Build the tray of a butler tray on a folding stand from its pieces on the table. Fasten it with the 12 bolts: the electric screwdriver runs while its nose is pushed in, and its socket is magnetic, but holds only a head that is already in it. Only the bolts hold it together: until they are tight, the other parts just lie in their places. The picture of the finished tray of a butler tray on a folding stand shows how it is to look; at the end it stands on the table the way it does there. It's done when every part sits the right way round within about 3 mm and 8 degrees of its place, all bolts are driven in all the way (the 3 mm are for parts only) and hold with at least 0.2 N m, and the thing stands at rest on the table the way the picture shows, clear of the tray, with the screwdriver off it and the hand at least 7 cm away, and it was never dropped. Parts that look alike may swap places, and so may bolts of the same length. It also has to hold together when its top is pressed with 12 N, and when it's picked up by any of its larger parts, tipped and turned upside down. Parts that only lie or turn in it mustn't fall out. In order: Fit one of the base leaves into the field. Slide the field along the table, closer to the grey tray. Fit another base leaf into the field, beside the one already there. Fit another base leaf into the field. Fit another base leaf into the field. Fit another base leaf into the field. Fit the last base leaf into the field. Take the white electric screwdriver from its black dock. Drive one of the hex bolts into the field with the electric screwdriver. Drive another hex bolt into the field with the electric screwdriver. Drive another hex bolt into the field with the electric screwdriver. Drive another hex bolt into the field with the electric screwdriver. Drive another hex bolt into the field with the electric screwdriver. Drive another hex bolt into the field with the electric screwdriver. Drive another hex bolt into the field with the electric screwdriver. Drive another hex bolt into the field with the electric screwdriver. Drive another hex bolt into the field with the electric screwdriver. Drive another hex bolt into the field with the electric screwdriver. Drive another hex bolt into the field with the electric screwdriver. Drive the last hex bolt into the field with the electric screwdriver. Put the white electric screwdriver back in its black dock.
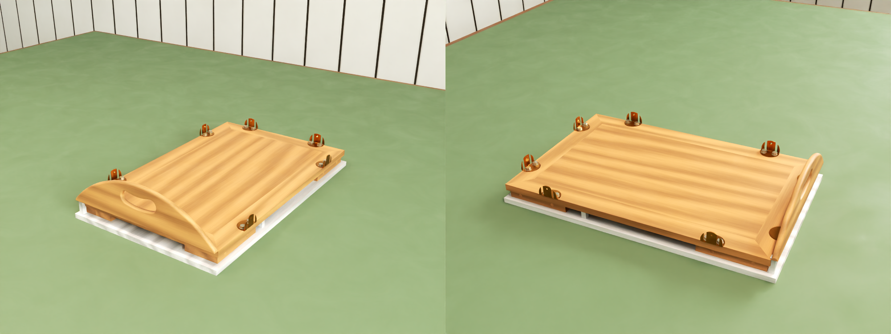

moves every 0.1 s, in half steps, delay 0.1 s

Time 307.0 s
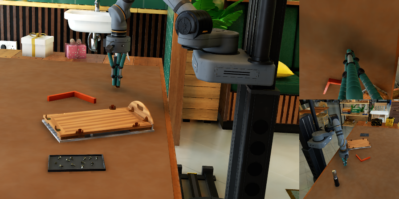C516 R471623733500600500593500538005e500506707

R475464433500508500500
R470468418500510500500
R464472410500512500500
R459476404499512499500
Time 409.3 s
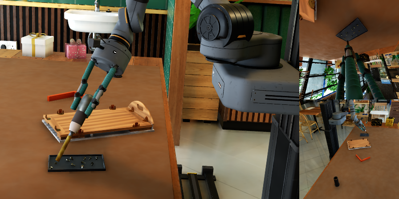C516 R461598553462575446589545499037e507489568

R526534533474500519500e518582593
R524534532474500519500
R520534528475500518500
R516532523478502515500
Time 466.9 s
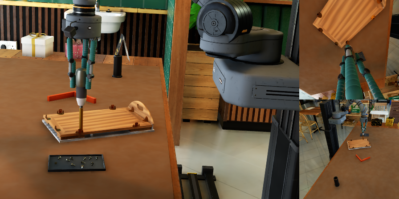C516 R454588586499600498590502543037e498486558

hold
hold
hold
hold
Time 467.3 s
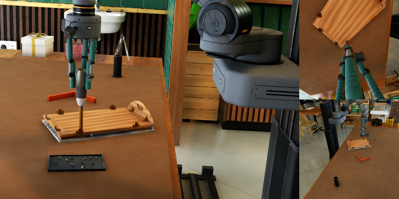C516 R454588585499600499590501543037e497486558

hold
hold
hold
hold
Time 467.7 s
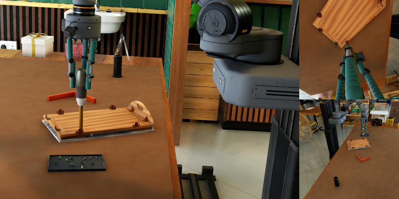C516 R454588585499600499590501543037e497486558

hold
hold
hold
hold
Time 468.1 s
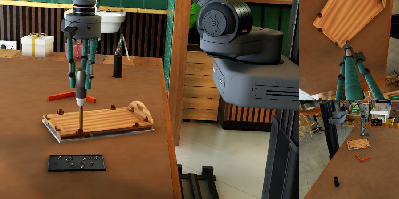C516 R454588585499600499590501543037e497486558

hold
hold
hold
hold
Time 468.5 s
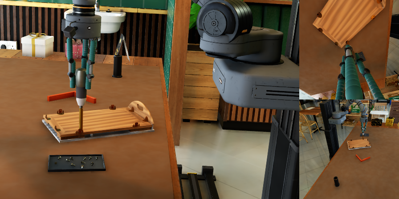C516 R454588585499600499590501543037e497486558

hold
hold
hold
hold
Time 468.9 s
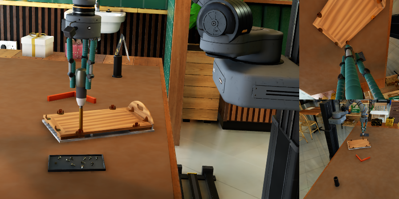C516 R454588585499600499590501543037e497486558

hold
hold
hold
hold
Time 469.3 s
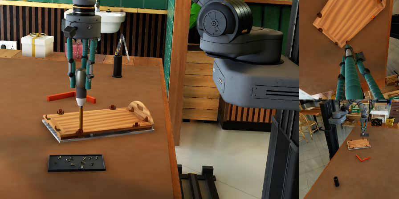C516 R454588585499600499590501543037e497486558

hold
hold
hold
hold
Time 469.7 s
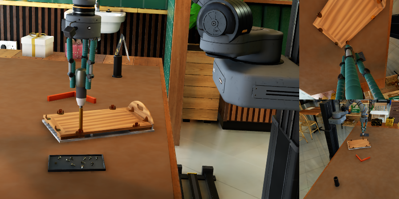C516 R454588585499600499590501543037e497486558

hold
hold
hold
hold
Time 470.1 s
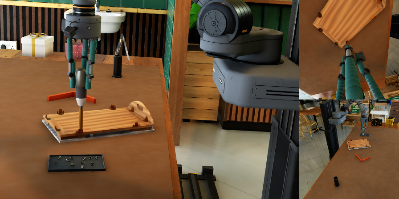C516 R454588585499600499590501543037e497486558

hold
hold
hold
hold
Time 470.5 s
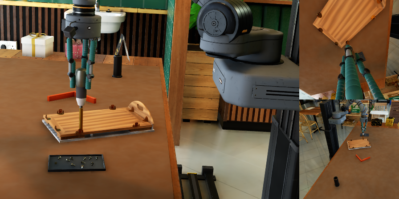C516 R454588585499600499590501543037e497486558

hold
hold
hold
hold
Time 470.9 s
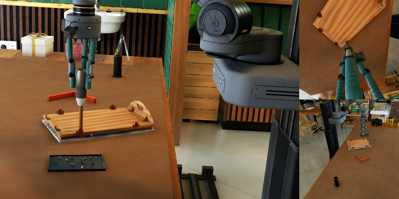C516 R454588585499600499590501543037e497486558

hold
hold
hold
hold
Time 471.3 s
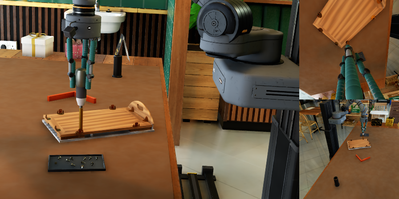C516 R454588585499600499590501543037e497486558

hold
hold
hold
hold
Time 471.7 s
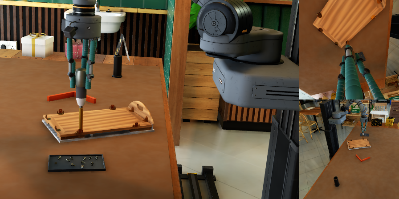C516 R454588585499600499590501543037e497486558

hold
hold
hold
hold
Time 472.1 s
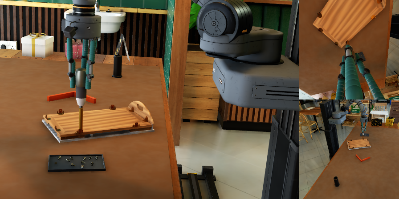C516 R454588585499600499590501543037e497486558

hold
hold
hold
hold
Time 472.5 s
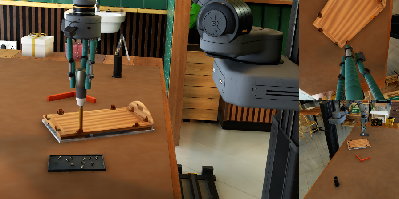C516 R454588586499600499590501543037e497486558

hold
hold
hold
hold
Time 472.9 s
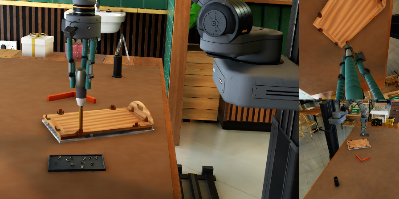C516 R454588585499600499590501543037e497486558

hold
hold
hold
hold
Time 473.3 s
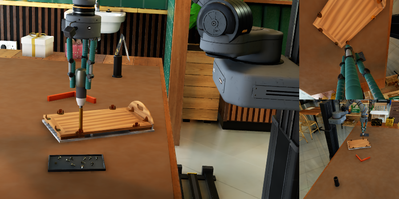C516 R454588585499600499590501543037e497486558

hold
hold
hold
hold
